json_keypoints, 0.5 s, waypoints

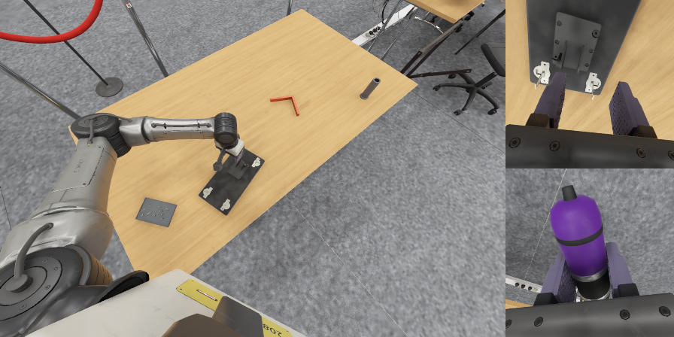R 165 -652 996, 0 0 -100, -98 -21 0, 36. L 458 220 892, -1 0 -100, 11 99 0, 52. Base. Head 23 68. Camera 212 22 1506, 34 14 -93, 39 -92 0
{"right": {"points": [164.7, -651.6, 1116.1, 191.8, -646.2, 996.0, 137.3, -658.0, 996.1]}, "left": {"points": [459.1, 219.6, 1011.9, 462.0, 255.4, 892.0, 454.0, 184.2, 891.9]}, "base": [0.0, 0.0, 0.000], "head": [0.405, 1.195]}

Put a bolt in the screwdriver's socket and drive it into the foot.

{"right": {"points": [164.9, -651.3, 1117.1, 174.6, -649.6, 997.0, 154.7, -653.9, 997.1]}, "left": {"points": [459.2, 219.9, 1012.0, 462.2, 255.8, 892.0, 454.2, 184.5, 891.9]}, "base": [0.0, 0.0, 0.258]}
